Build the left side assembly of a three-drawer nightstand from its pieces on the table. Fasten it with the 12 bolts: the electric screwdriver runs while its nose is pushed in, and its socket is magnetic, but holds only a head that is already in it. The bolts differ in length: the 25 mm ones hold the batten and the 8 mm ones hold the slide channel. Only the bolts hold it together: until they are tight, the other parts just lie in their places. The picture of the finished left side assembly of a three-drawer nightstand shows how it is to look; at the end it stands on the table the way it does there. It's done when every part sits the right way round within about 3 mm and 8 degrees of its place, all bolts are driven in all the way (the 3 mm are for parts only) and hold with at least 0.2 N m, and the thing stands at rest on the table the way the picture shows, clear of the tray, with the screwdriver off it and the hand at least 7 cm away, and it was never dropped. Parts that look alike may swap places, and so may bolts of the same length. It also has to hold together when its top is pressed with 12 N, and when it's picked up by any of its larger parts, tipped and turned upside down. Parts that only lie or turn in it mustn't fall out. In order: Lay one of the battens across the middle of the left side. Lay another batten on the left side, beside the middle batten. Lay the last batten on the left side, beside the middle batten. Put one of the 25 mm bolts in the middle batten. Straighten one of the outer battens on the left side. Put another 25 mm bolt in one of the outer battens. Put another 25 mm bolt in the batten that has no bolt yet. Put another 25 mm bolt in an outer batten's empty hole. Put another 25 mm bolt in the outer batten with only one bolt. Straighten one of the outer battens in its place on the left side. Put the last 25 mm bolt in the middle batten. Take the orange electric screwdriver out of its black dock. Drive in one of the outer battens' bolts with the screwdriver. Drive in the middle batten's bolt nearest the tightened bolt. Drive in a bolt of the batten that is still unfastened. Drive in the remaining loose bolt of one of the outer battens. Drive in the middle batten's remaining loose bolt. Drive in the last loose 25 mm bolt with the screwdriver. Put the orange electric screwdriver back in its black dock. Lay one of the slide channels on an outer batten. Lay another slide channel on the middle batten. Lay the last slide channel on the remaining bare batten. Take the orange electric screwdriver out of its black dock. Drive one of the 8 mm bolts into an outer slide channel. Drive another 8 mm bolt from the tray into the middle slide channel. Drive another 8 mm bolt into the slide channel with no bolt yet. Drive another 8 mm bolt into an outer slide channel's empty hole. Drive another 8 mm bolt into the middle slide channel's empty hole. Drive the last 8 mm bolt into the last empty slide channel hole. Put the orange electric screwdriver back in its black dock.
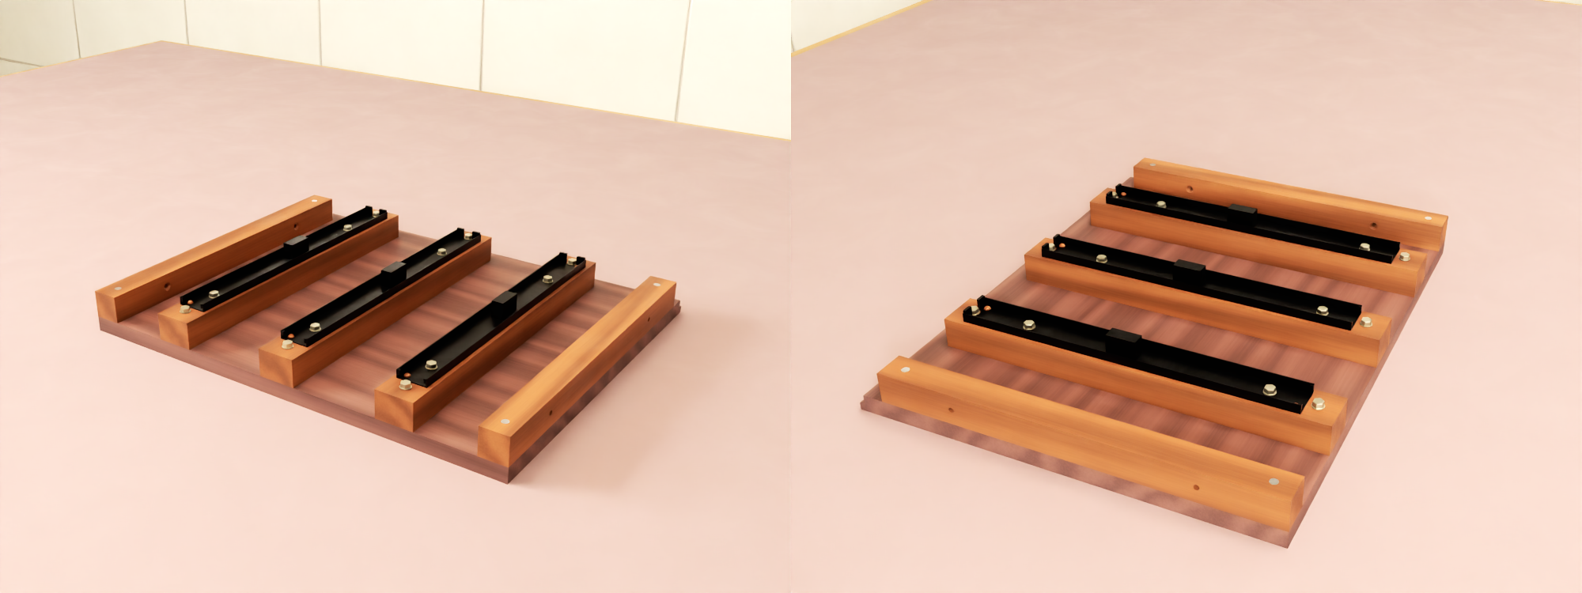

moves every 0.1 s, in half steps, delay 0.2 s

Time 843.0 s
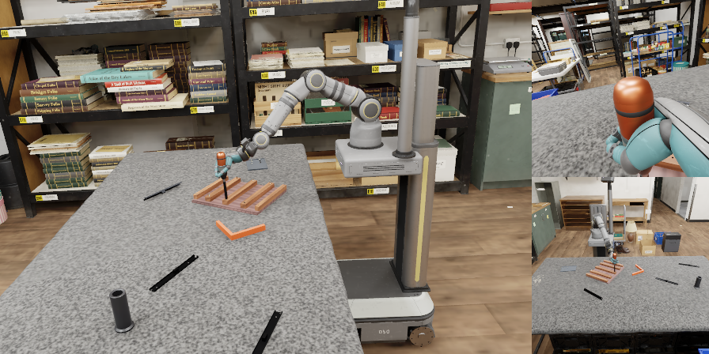C522 R442650648459559431414500552000t513531601i517538604m503536601e539576696

R444478535496500502500
R434486542495500505500
R434494542495500505500
R436498542495500505500
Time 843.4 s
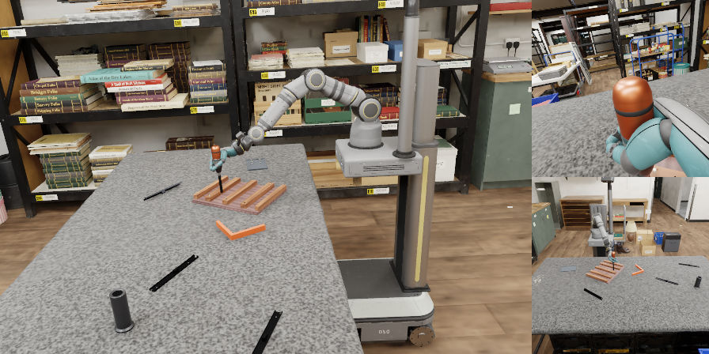C522 R436645651458558430414500552000t513531601i517538604m503536601e538576698

R448500534496500504500
R463500526
R478498517
hold
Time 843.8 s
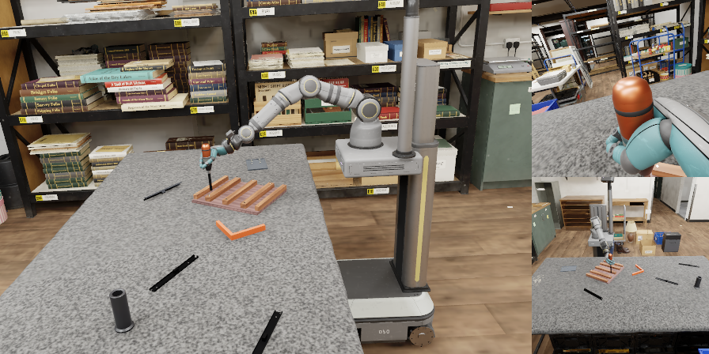C522 R426644657457555429414499551000t513531601i517538604m503536601e534584702

hold
hold
R500498502
hold
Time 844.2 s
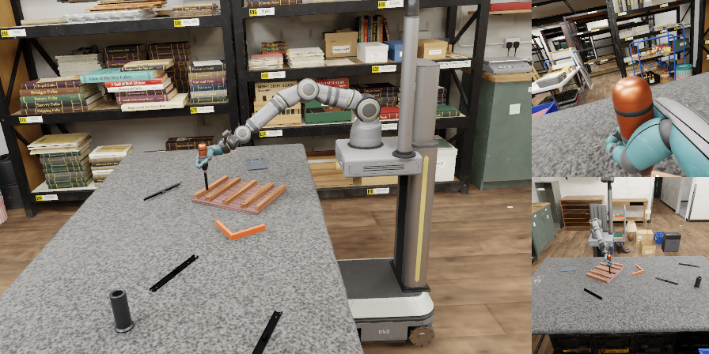C522 R423644659456554428414499551000t513531601i517538604m503536601e533587703

Rt504515494
hold
hold
Rt503515495
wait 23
R502500502
R504500502
R506504503
R508506503
R508508503
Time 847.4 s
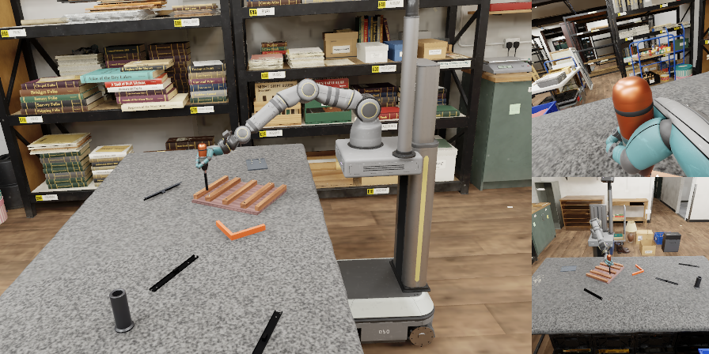C522 R423645659456554428414499551000t513531601i517538604m503535601e533587703

R508510503
R506510503
R506510503
R504510504
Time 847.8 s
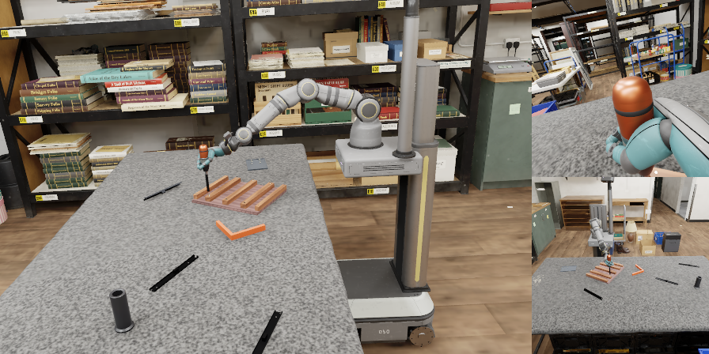C522 R424646659456554428414499551000t513531601i517538604m503535601e533587704

R502506502
R500504502
hold
hold
